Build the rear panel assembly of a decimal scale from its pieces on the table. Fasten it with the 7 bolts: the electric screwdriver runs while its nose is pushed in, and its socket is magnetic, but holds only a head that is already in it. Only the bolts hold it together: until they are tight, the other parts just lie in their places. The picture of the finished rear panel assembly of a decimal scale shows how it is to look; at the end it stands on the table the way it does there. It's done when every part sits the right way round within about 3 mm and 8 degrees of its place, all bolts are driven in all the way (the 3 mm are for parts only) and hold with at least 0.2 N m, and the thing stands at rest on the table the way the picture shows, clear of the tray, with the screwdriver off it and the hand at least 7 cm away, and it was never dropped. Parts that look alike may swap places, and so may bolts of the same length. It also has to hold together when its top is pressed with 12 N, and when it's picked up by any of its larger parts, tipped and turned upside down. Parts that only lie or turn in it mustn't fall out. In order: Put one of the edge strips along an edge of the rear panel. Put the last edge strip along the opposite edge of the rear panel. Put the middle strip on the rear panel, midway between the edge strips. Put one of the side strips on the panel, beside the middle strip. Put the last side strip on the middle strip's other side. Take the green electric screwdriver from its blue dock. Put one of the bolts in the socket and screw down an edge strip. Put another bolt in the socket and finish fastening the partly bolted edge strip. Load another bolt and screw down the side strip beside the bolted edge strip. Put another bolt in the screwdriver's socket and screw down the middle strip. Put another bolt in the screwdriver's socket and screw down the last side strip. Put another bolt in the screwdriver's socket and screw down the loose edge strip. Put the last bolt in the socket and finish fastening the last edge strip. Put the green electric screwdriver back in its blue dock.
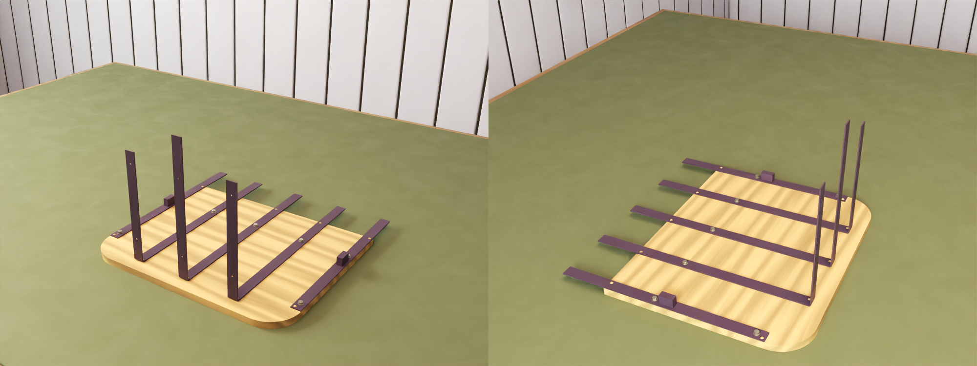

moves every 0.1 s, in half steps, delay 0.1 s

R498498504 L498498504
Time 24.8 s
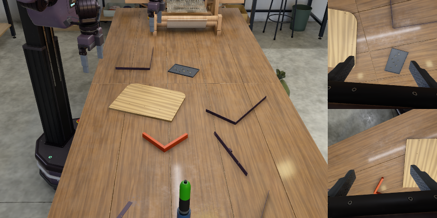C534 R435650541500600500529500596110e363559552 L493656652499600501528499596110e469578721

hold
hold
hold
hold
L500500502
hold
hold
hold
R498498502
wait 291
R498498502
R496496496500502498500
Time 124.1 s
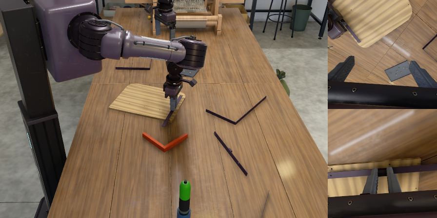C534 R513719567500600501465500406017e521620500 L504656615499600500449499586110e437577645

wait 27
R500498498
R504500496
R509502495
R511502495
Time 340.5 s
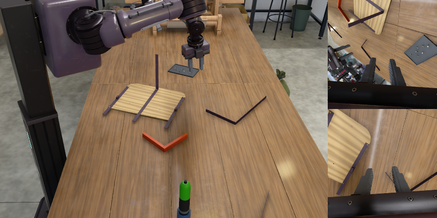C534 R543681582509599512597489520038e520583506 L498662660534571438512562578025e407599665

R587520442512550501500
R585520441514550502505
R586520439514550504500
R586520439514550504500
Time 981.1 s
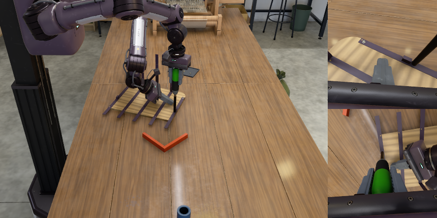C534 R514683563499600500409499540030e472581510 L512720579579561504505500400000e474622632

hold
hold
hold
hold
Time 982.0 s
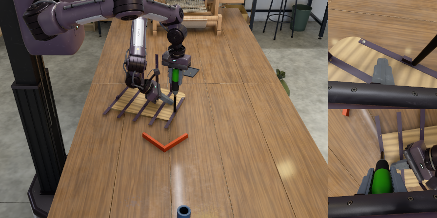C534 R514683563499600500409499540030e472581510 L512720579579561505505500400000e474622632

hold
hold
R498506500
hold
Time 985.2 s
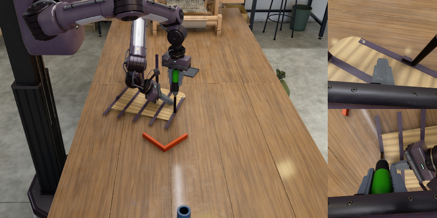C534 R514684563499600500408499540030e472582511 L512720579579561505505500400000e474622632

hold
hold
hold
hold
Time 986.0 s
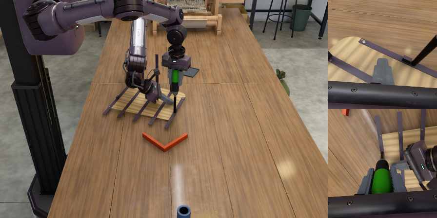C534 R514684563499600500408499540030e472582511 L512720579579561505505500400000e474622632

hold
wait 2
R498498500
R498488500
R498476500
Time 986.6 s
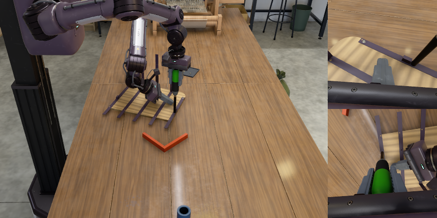C534 R514684563499600500408499540030e472581510 L512720579579561505505500400000e474622632

R498458502
R496450502e492470503
R496450502
R498456500
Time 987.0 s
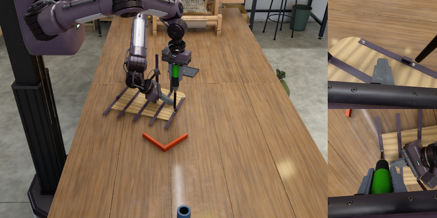C534 R514675563499600500408499540030e470576509 L512720579579561505505500400000e474622632

R500462500
R500474500
R498488502
R498496502
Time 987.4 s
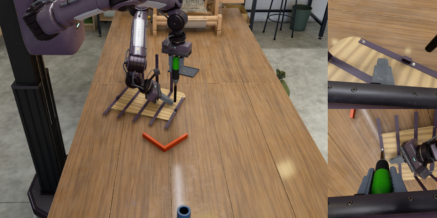C534 R514669563499600500408499540030e469573509 L512720579579561505505500400000e474622632

hold
hold
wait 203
L498500502
R501492492500500498500 L498482502
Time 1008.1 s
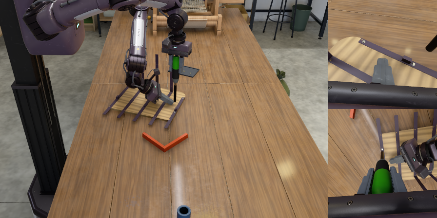C534 R514669563499600500408499540030e469573509 L512720579579561505505501400000e474622632

R502484482501500494500 L500456502498498502500
R503476474501502492500 L503428506489490507500
R506472468499502492500 L503412512479482512514
R508470465499502492500 L504402521472476515507e502470569
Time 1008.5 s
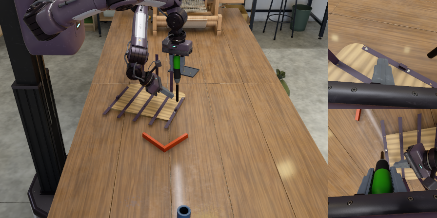C534 R515665557504600500409504541030e466571503 L512706581575566505512493401000e475618642

R511466461501504490500e481482472 L505398525468472518508
R511462455501504490500 L512402538465466522500
R511460453499502490500 L518416552463462524506e487448581
R512460451499502488500 L526444573465462524500e475450590
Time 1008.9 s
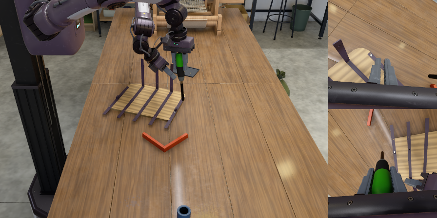C534 R519658547512599501410510543030e461566495 L515686589563578503539472412008e473609658

R512460451499504488500 L534468590467462524503
R512462451499504488500 L537488599471462523500
R512462451501502488500 L539498601473462523500
R512462451501502488500 L539502597477462522500
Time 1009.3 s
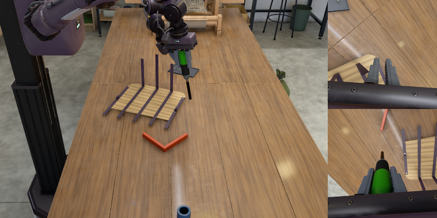C534 R522649537521598501413519545030e454564486 L523682610547588500567464436011e464606678

R512462451499504488500 L539500599479462522500
R512462451499504488500e475490475 L537500599481462522500e479494528
R510462453501504488500 L537502601481460522500
R509464457501502490500 L537514595483456524500
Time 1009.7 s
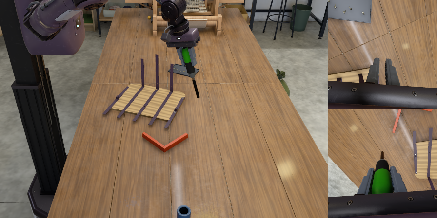C534 R525642526530595501416526548030e447563479 L532683631532595498588469465011e458605685

R509468461499502490500 L534530589483454526500
R508470465499504492500 L526554571485454526500
R508474469501502492500 L516576554489456527500
R508474469501502492500 L506586537493460523500
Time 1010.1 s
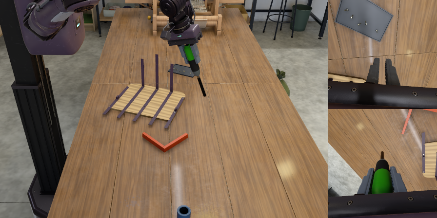C534 R527636518536593500419531549030e443563474 L538694648512599494599488501011e462610679

R505476470499502492500 L501580522496466518500
R503478476501502494500 L500570514496474514500
R500480480501500494500 L499560510497482510500
R500484482e492496499 L497548506499490506500
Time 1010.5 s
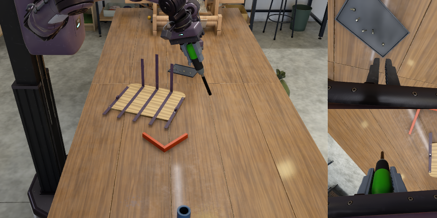C534 R529631512541591500421535550030e439564471 L539711651502600492598500522011e468618667

R500486486500502496500 L498538504
R501490492 L498520502500500498500
R498494498
hold
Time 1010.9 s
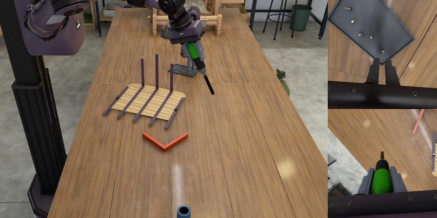C534 R529630510542591500422536551030e438563470 L540716652501600492597501523011e469621664

hold
hold
hold
hold
L494498499
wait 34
L496502502494498499500
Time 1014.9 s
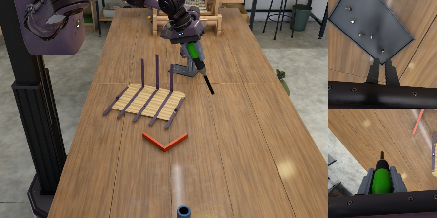C534 R529630510542591500422536551030e438563470 L539716652501600492597500523011e469621664

L494510503482496496500
L493516507475494493500
L493516509475494493500
L493514505481494494500
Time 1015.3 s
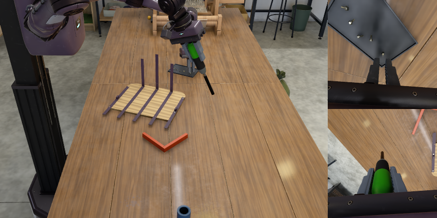C534 R529630510542591500422536551030e438563470 L539720653506597477596501527011e466624669

L496512498488496497500
L497508492
L497502494
hold
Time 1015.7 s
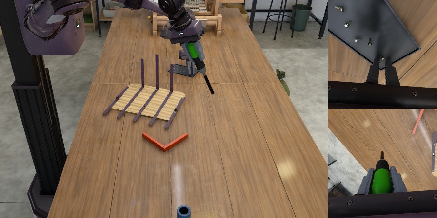C534 R529630510542591500422536551030e438563470 L540722652507596472596501529011e465626668

hold
hold
hold
hold
hold
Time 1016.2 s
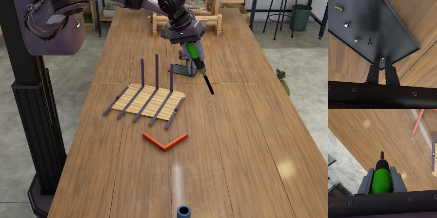C534 R529630510542591500422536551030e438563470 L540722652507596472596501529011e465626668

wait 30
L494500497
L494502497500500500497
L496502498500500500509
hold
L494500499500500500497
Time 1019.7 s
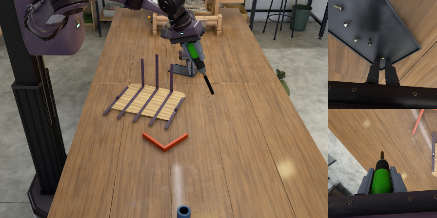C534 R529630510542591500422536551030e438563470 L540722652507596472596501529006e466626667

hold
hold
L494500499500500500497
L492500497500500500497
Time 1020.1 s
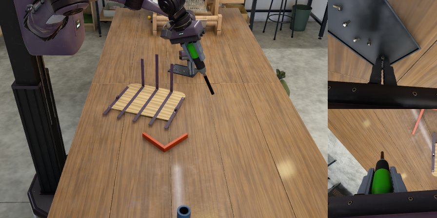C534 R529630510542591500422536551030e438563470 L540722652508596472596501529002e466626667

hold
L492500499
L492500499500500500509
hold
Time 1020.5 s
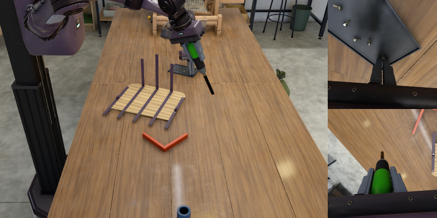C534 R529630510542591500422536551030e438563470 L540722652508596472596501529002e465626668

hold
hold
hold
hold
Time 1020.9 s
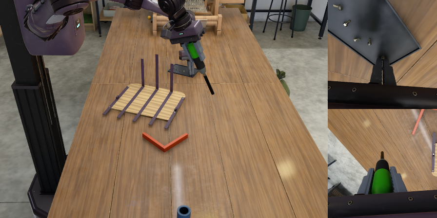C534 R529630510542591500422536551030e438563470 L540722652508596472596500529002e465626668

hold
hold
hold
hold
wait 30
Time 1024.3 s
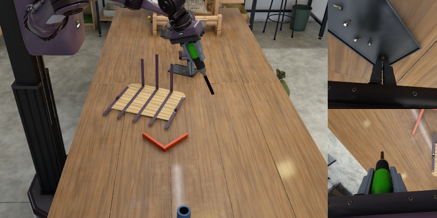C534 R529630510542591500422536551030e438563470 L540722652508596472596500529002e465626668

hold
hold
hold
hold
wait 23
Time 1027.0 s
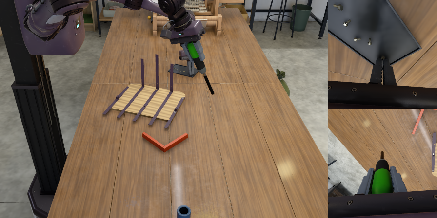C534 R529630510542591500422536551030e438563470 L540722652508596472596500529002e465626668

hold
hold
hold
hold
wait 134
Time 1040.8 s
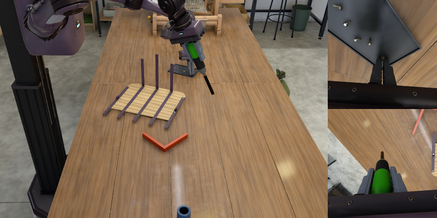C534 R529630510542591500422536551030e438563470 L540722652508596472596500529002e465626668

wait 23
L494500499500500502490
hold
Le507510479
Le505516476
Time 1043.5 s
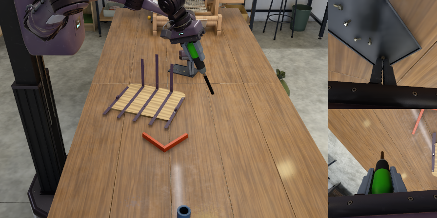C534 R529630510542591500422536551030e438563470 L540722652507596472596501529002e466626666

Le505514474
Le505512474
hold
Le505508478
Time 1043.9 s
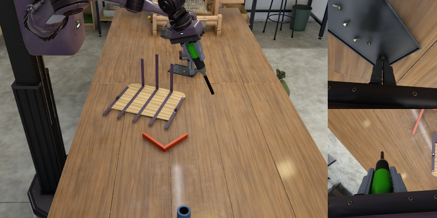C534 R529630510542591500422536551030e438563470 L540722652507596472596501529002e466629664

hold
hold
Le499510488
hold
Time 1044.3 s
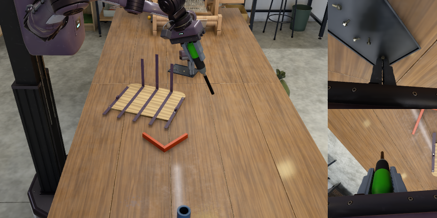C534 R529630510542591500422536551030e438563470 L540722652507596472596501528002e466631663

Le495514493
hold
Le493516495
hold
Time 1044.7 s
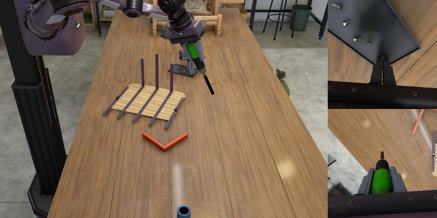C534 R529630510542591500422536551030e438563470 L540722652507596472596501528002e463635663

Le493518493
Le491522493
Le491520491
Le493518487
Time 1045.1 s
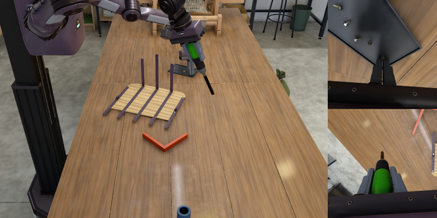C534 R529630510542591500422536551030e438563470 L540722652507596472596501528002e461640662

Le491520487
Le492522485
L498500498500500498500e490522481
Le490522479
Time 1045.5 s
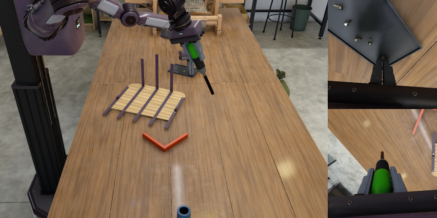C534 R529630510542591500422536551030e438563470 L539722652507596472596501528002e458646660

Le491522477
Le491522473
L498500500e491520471
Le491520471
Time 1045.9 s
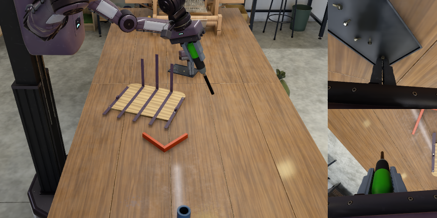C534 R529630510542591500422536551030e438563470 L540722652508596472596500528002e455651654

L498484498
L498462498502502500500e502504482
L503438494506510497500
L502422484513518491500
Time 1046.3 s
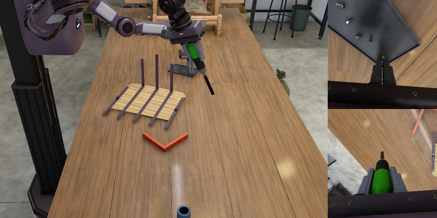C534 R529630510542591500422536551030e438563470 L540717651508596473596500526002e454654648

L503412476517524490500
L503408472521530488500
L506412466528538485500e508496447
L507422457532544484500e492510451
